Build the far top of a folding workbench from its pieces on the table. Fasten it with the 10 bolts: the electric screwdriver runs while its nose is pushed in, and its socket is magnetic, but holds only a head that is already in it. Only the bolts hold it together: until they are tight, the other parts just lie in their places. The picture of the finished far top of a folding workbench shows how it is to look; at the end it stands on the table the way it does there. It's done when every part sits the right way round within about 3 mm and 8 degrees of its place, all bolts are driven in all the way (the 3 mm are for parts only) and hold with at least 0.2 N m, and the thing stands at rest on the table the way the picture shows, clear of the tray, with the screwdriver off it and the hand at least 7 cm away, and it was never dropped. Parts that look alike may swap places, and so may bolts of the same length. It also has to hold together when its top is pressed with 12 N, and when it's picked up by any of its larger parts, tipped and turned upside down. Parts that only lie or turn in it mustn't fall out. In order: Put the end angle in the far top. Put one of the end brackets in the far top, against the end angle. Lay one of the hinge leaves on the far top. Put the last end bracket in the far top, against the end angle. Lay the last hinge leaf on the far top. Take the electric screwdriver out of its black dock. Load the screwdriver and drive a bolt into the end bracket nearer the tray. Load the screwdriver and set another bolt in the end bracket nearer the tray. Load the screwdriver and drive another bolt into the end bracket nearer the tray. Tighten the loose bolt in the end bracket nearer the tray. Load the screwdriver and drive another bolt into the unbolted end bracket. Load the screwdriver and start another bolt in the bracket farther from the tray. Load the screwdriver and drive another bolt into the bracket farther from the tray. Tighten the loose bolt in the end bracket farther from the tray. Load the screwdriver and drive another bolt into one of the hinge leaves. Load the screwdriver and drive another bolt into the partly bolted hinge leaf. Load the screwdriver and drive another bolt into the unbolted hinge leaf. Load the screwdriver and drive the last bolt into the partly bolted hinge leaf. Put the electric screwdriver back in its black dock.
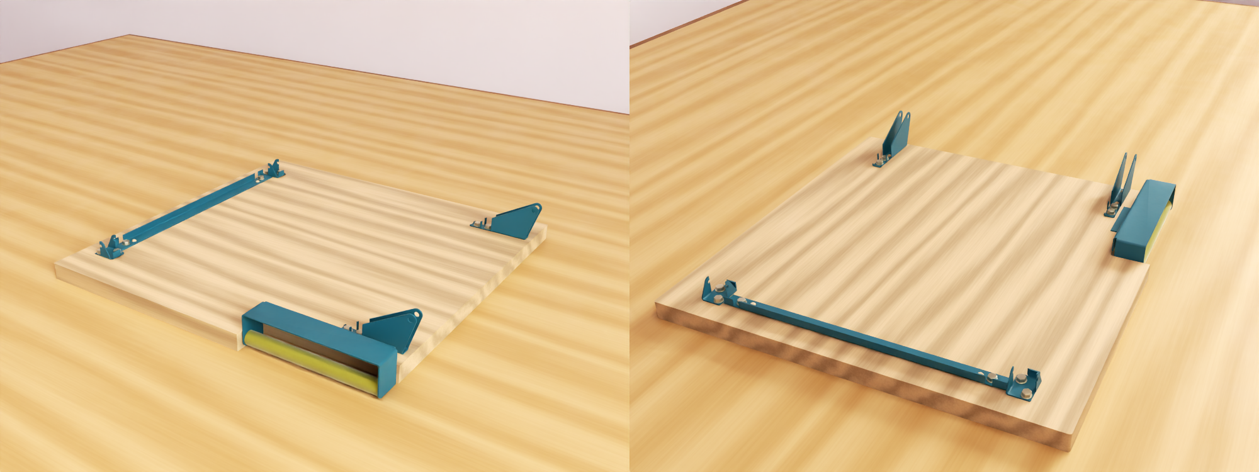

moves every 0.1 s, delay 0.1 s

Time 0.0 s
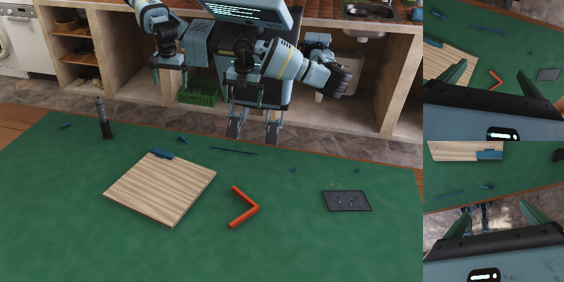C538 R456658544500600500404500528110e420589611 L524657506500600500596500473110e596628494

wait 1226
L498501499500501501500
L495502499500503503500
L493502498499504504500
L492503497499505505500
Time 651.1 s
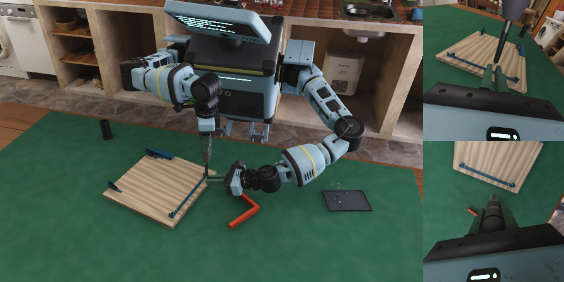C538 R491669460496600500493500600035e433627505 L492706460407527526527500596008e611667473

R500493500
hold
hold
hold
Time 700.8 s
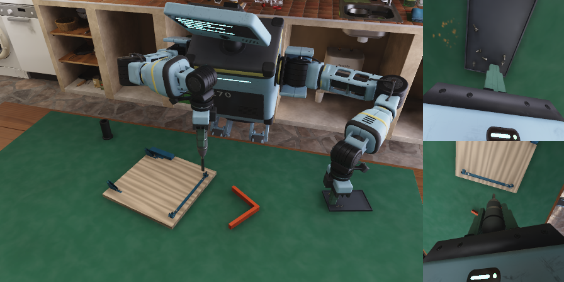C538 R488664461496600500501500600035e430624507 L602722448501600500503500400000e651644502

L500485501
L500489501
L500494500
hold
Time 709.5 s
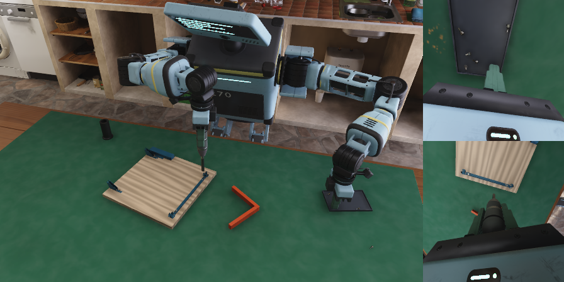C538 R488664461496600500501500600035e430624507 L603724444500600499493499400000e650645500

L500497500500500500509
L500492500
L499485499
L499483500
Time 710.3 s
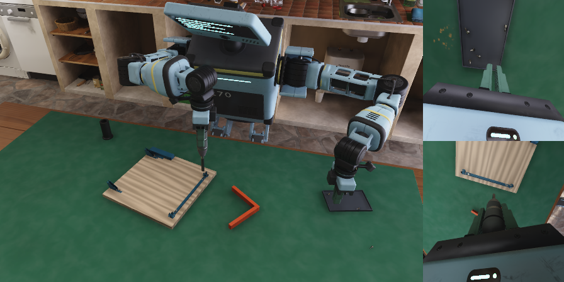C538 R488664461496600500501500600035e430624507 L602716444500600499493499400008e651644502

hold
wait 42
L500499500500500500504
L501500501500502500500
L501500502500507500500
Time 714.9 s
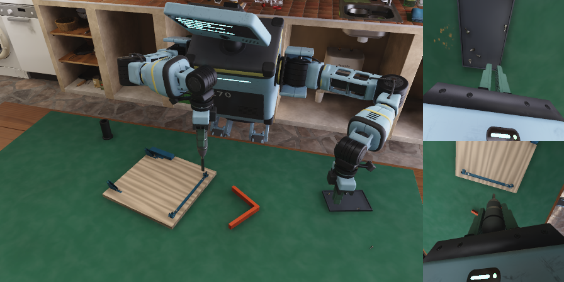C538 R488664461496600500501500600035e430624507 L602716444500600499492499400012e651644501

L501501503500514500500
L501500504500522500500
L502500506501529500500
L502500509501535500500
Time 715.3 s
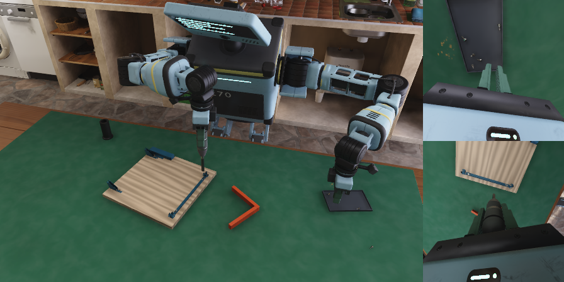C538 R488664461496600500501500600035e430624507 L603716445500600499467500406012e651644503

L503500510500537501500
L503501509500537501500
L503501509500538500500e504499507
L502500508499538500500
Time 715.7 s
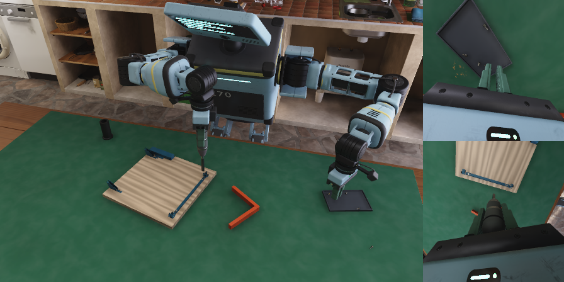C538 R488664461496600500501500600035e430624507 L604717449500600500421500439012e653645506

L502500508499537500500
L502501509500536500500
L502500508500531500500
L502499506500524500500
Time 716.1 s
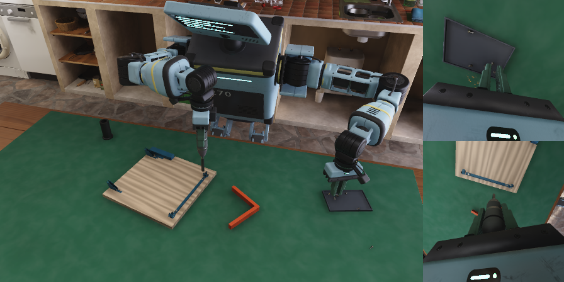C538 R488664461496600500501500600035e430623507 L605717453500600500401500490012e655645509

L501499504500517500500
L501500503500510500500
L501500502500505500500
hold
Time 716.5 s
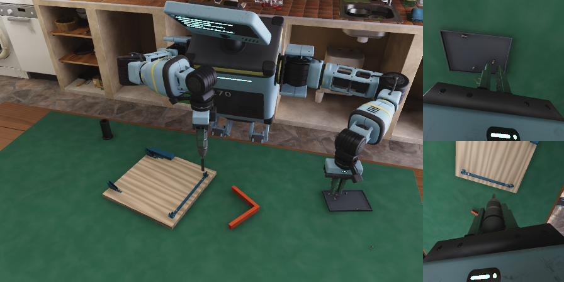C538 R488664461496600500501500600035e430623507 L606716455500600500401500512012e656646511

hold
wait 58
L499501500500501500503
L499502499
L500503498500502500500
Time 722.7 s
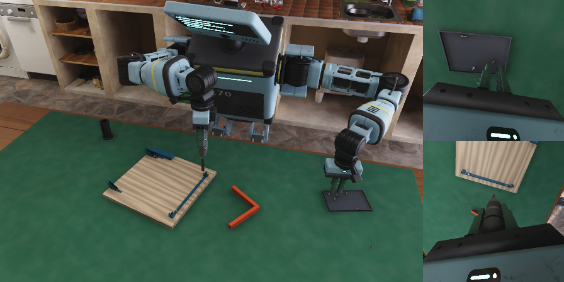C538 R488664461496600500501500600035e430623507 L605717455500600500401500514012e656646511

L500505496499503500500
L499508495499504500496
L499510495499504499500
L499510496499503499500
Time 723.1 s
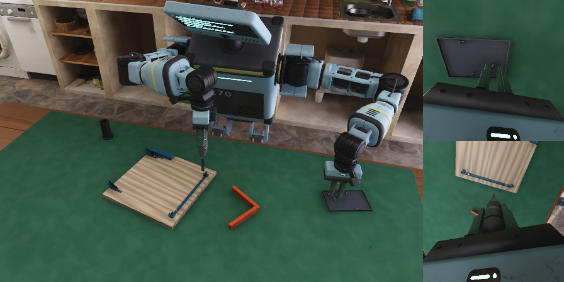C538 R488664461496600500501500600035e430623507 L605719453500600499402500519011e656646510

L500508499500502500500
L500505500
L500503500
L501503500
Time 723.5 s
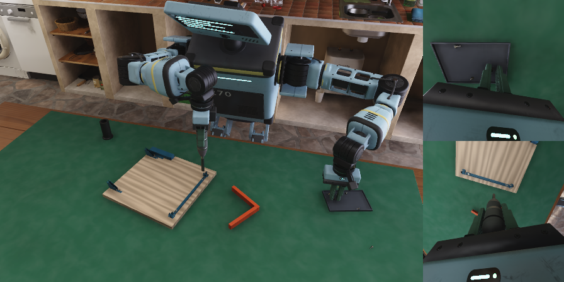C538 R488664461496600500501500600035e430623507 L605723452500600499402501521011e655647508

hold
L501502501
hold
L500501500
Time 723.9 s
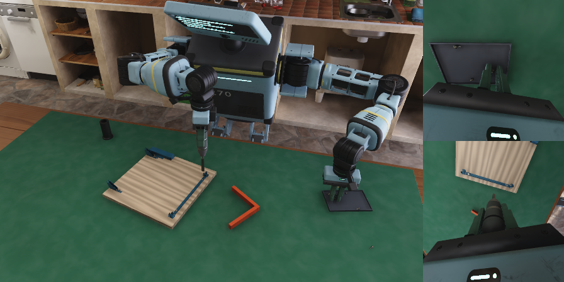C538 R488664461496600500501500600035e430623507 L605724452500600499402501521011e655647508

hold
L500501500500500500489
hold
hold
hold
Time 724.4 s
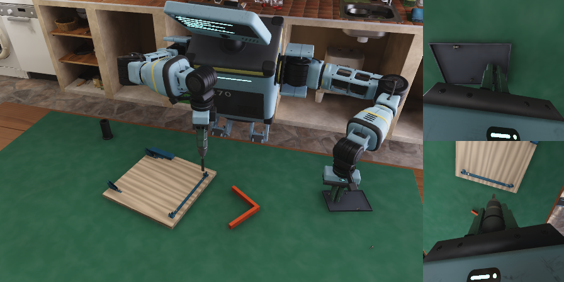C538 R488664461496600500501500600035e430623507 L605724452500600498402501521006e655647508

L500500499
L500500498
L499500496
L498500494
L497501493
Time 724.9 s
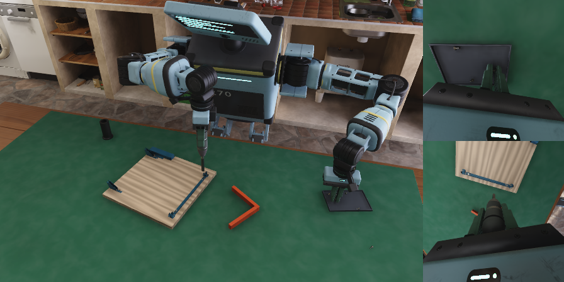C538 R488664461496600500501500600035e430623507 L605724451500600499402501521006e654647507

L498501494
L499500496499500500514
L499500498499500500505
hold
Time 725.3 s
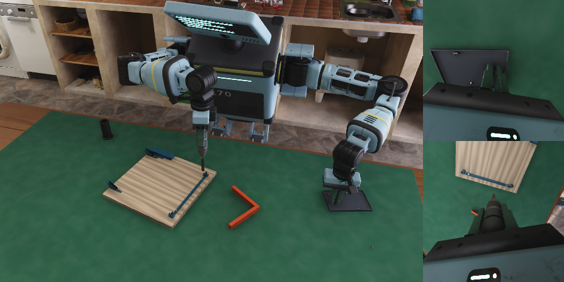C538 R488664461496600500501500600035e430623507 L605724449501600499402501521010e653647505

hold
L501499500
L501496500
L501492501
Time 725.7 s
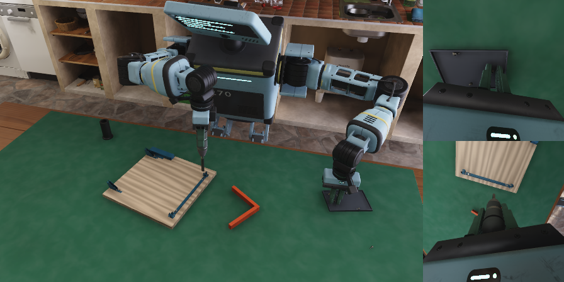C538 R488664461496600500501500600035e430623507 L604724449500600498402501521011e653647505

L501491506
L502493509500500500503
L502495508
L502497506500500500496
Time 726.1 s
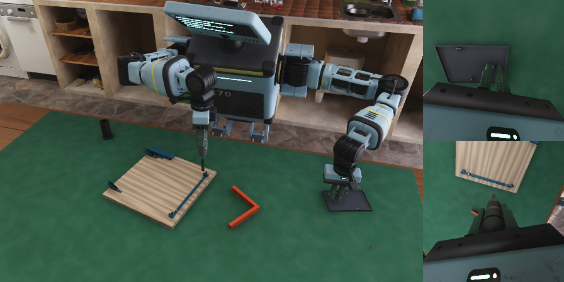C538 R488664461496600500501500600035e430623507 L605720451500600498402501521014e655646508

hold
hold
hold
hold
hold
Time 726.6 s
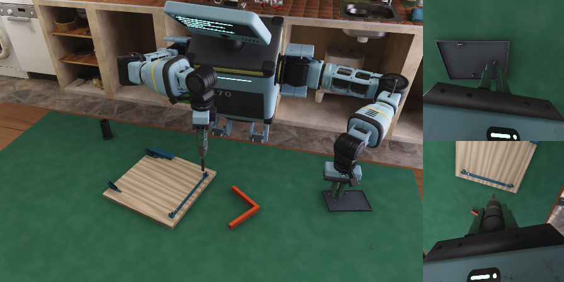C538 R488664461496600500501500600035e430623507 L605720453500600498402501521010e655646509

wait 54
L500501500501500500503
L500502501501501500500
L500504501
L500507501501501500495
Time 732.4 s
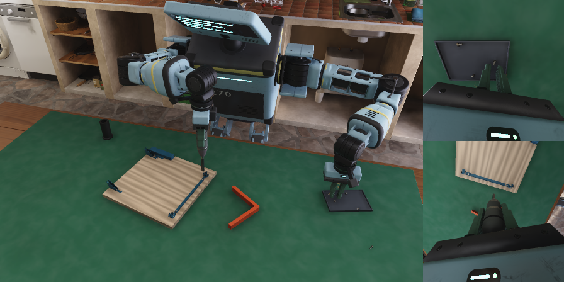C538 R488664461496600500501500600035e430623507 L605721453500600499402501522013e655647509

L500507501
L500505500
L500503500
L501502501
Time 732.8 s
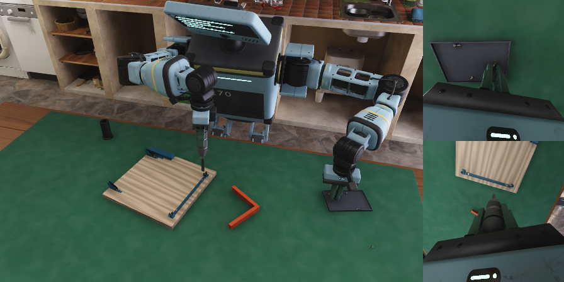C538 R488664461496600500501500600035e430623507 L605723453500600500403500523007e655647508

L501502501
hold
L500501500
L499501500
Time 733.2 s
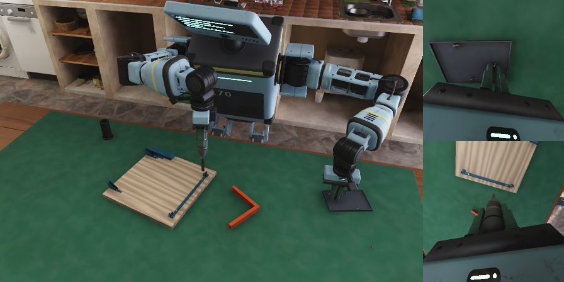C538 R488664461496600500501500600035e430623507 L605724453500600500403500523007e655647508

hold
hold
L500500500500500500494
hold
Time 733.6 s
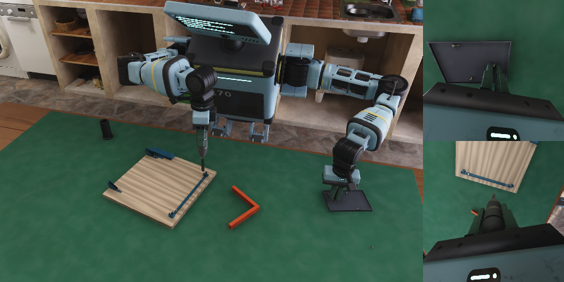C538 R488664461496600500501500600035e430623507 L605724453500600500403500523004e655647508

hold
hold
hold
L501496501
